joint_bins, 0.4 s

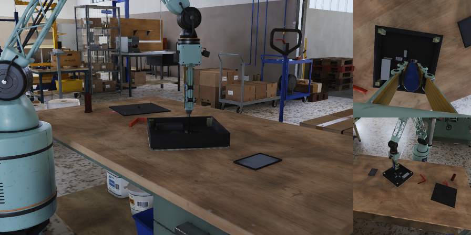R joints 69 27 113 1 39 4, 270 -632 160, 1 -1 -100, -96 -28 0, 31. Torso joints 5. Base. Camera -1141 -808 419, 96 15 -22, 16 -99 0

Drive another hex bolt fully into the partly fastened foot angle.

128 128 128 128 128 128 30 128 128 128 128
